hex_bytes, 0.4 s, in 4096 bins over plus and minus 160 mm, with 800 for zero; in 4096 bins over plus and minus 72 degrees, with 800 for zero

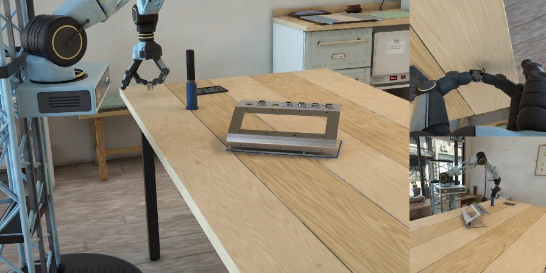R -238 531 2364, 1 100 0, -99 1 17, 20, tips 0 -24 157, 30 100 174, 0 18 160, -30 106 172. Camera 579, -1 31 95, 100 3 0

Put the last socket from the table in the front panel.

8047FB35D7FA80184BF9F80080C7F88008008008007EE804800800800
